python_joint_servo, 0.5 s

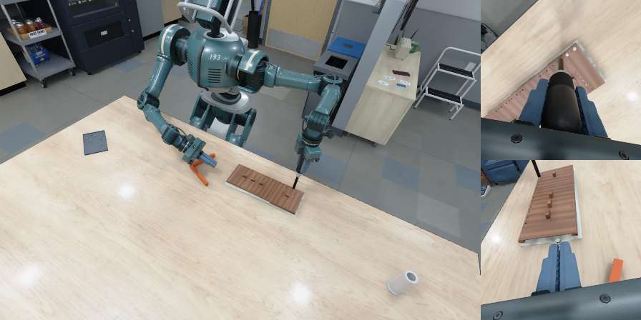R joints 47 0 -66 78 -91 48 -50, 389 236 826, -16 90 -41, 99 17 -3, 2. L joints 82 106 -77 103 -87 94 -53, 284 567 922, 1 1 -100, 77 64 1, 32. Torso joints 316. Base. Camera 1007 639 1612, -64 -29 -71, -49 87 9
right.servo_j([0.816, 0.006, -1.151, 1.355, -1.589, 0.836, -0.874])
right.gripper.move(0.002)
left.servo_j([1.426, 1.845, -1.344, 1.795, -1.524, 1.643, -0.920])
left.gripper.move(0.032)
torso.move(0.316)
base.move(0.000, 0.000, 0.000)

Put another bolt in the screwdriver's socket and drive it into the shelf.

right.servo_j([0.809, -0.007, -1.152, 1.345, -1.591, 0.822, -0.911])
right.gripper.move(0.000)
left.servo_j([1.420, 1.842, -1.360, 1.788, -1.520, 1.629, -0.926])
left.gripper.move(0.000)
